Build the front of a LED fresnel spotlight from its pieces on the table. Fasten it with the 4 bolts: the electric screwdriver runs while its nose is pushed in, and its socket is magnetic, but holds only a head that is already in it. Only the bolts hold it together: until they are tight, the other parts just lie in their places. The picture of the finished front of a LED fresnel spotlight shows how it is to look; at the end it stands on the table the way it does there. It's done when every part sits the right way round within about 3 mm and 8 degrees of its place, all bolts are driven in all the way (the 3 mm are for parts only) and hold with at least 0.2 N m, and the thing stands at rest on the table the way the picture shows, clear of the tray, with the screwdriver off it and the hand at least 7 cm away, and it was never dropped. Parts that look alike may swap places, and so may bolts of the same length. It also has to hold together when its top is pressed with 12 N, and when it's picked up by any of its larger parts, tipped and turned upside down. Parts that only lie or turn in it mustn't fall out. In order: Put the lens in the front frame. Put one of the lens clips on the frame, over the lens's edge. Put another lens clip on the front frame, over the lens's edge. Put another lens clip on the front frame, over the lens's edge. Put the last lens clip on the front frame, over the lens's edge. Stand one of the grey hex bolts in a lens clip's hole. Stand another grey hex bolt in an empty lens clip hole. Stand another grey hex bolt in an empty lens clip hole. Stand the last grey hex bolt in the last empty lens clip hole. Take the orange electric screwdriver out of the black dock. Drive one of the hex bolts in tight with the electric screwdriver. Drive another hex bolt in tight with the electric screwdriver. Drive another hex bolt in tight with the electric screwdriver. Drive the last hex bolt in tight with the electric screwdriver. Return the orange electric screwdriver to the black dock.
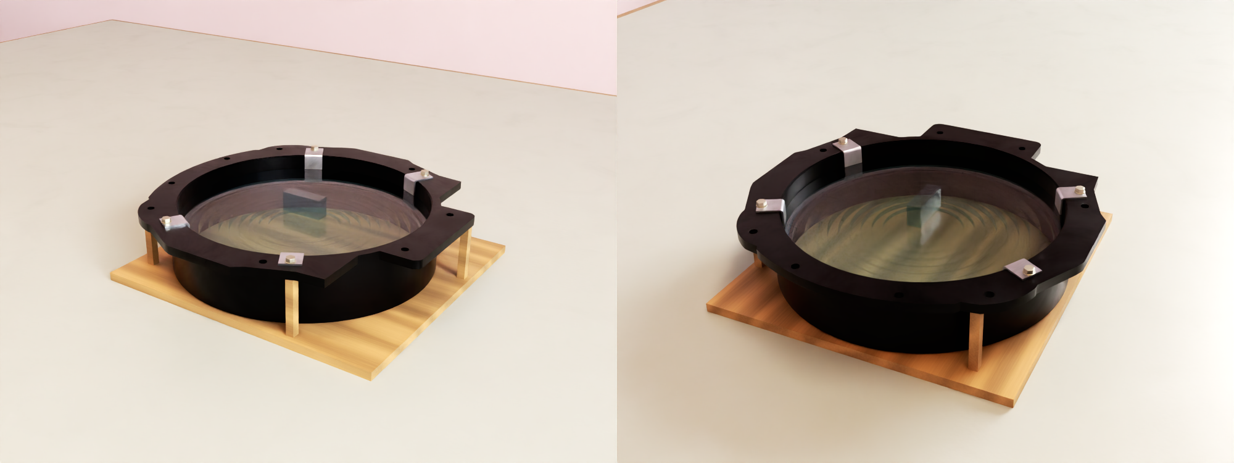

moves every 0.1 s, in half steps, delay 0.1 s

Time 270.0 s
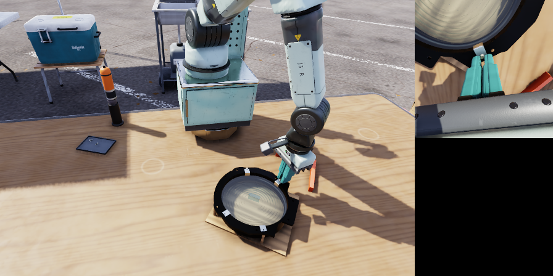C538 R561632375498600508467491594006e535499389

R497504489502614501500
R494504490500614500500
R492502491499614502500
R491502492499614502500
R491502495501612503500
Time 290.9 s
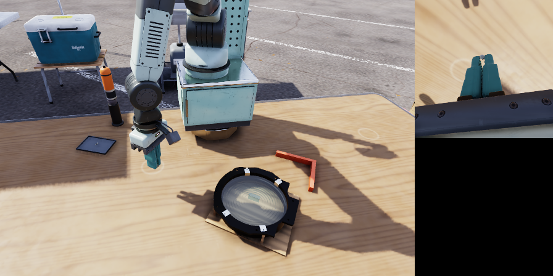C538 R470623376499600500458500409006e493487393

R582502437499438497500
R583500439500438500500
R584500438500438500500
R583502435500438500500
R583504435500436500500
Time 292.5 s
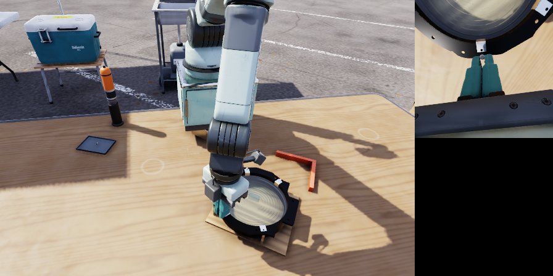C538 R515628343500600500566500425006e522499385

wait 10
R499502502
R502504504
R504506505
R504506505
R502506504
R502508501
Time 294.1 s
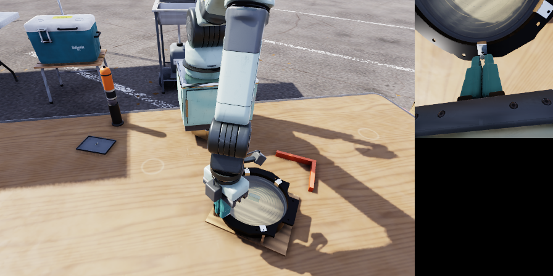C538 R515629344500600500566500425006e522500385

R500508500
R500506500
R500504500
R500504500
R500504500
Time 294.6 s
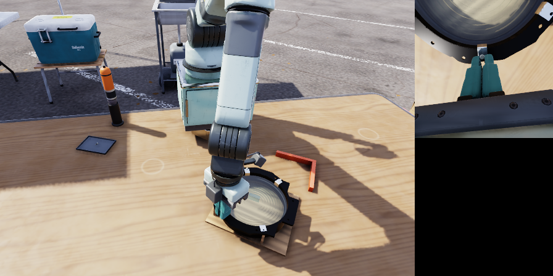C538 R516630344500600500566500425006e522501384

R500504500
R500504500
hold
R498504499
hold
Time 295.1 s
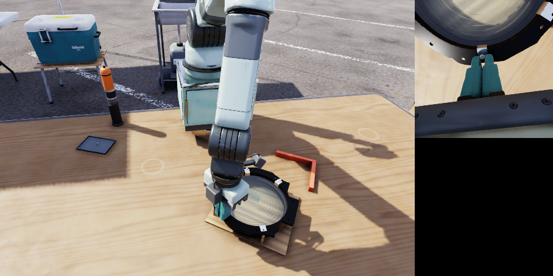C538 R516631344500600500566500425006e522501383

R497504501
hold
R500504500
R500504500
R500504500
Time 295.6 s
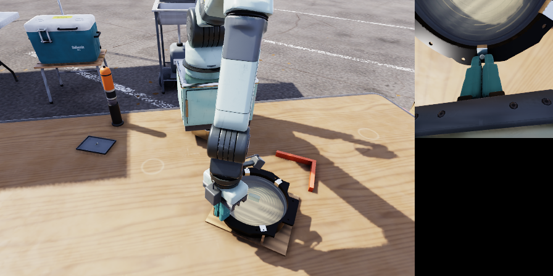C538 R515632344500600500566500425006e521502383

R500504500
R500506500
R500500500
hold
hold
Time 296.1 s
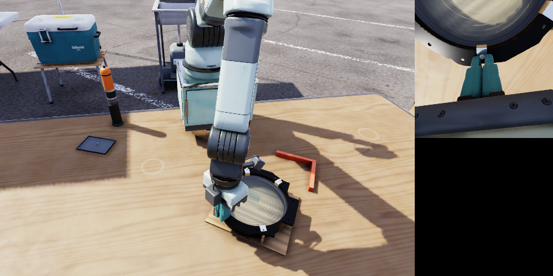C538 R515633344500600500566500425006e521502383

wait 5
R500500500500498500514
R500500500500498500510
hold
hold
hold
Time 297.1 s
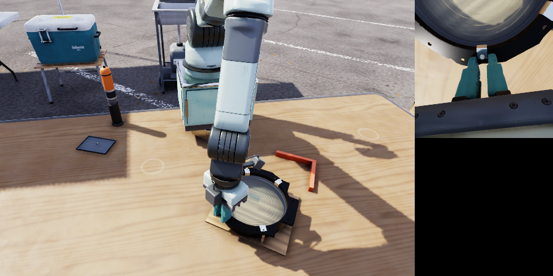C538 R515633344500600500567500426016e521502383

hold
hold
R500500500496502502500
R500500500494502506500
R500498500491500511500
R499496502488500514500
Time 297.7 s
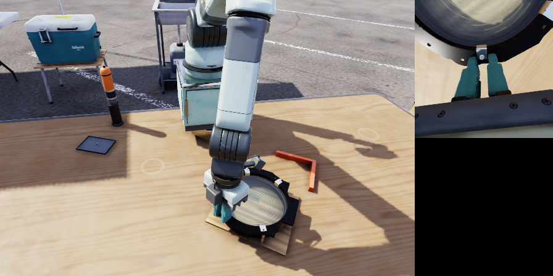C538 R515633344498600498566500425016e523502383

R502494501486500517500
R502494501486500517500
R500496500486500517500
R498498499486500517500
R500498500486500517500
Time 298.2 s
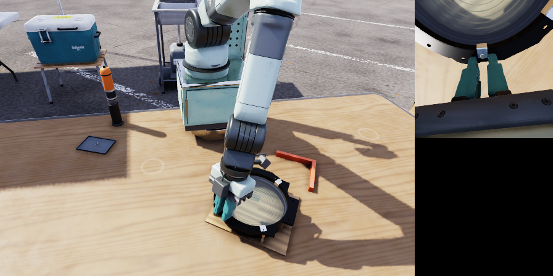C538 R515631344484598486566500425016e536501388

R502498501487500515500
R501500503488500514500
R500500500491500511500
R500500500493500508500
hold
